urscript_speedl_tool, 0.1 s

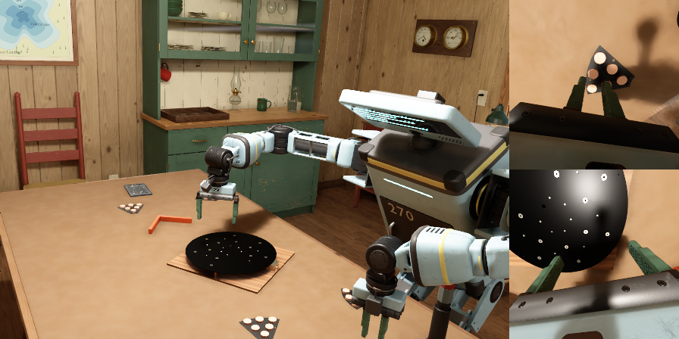R -91 608 1436, 0 100 0, -99 0 17, 110. L 318 664 921, 0 100 0, 85 0 -52, 28. Base. Camera 719, 2 29 96, 100 -6 0

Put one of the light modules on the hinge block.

speedl(in_tool([0.000, 0.000, 0.000, 0.00, 0.00, 0.00]), a=5) # right
rq_move(0) # right
speedl(in_tool([0.002, -0.006, 0.079, 0.00, 0.00, 0.00]), a=5) # left
rq_move(191) # left
set_base([0.000, 0.000, 0.00])
